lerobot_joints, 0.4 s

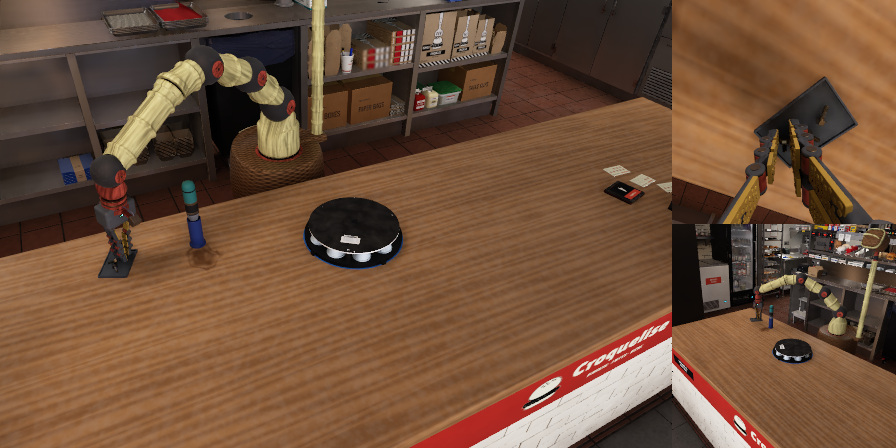R joints 55 44 10 62 -8 64 99, 441 -635 26, -10 -6 -99, 50 -87 0, 14. Torso joints 21. Base. Camera 1682 -622 988, -70 37 -61, 45 89 3
{"j1.pos": 54.7, "j2.pos": 44.2, "j3.pos": 10.1, "j4.pos": 61.5, "j5.pos": -7.8, "j6.pos": 64.5, "j7.pos": 98.6, "grip.pos": 10, "t1.pos": 21.3, "forward.pos": 0.0, "left.pos": 0.0, "turn_left.pos": 0.0}

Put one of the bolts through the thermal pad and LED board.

{"j1.pos": 54.6, "j2.pos": 43.5, "j3.pos": 9.8, "j4.pos": 61.7, "j5.pos": -7.8, "j6.pos": 65.3, "j7.pos": 98.6, "grip.pos": 0, "t1.pos": 21.3, "forward.pos": 0.0, "left.pos": 0.0, "turn_left.pos": 0.0}
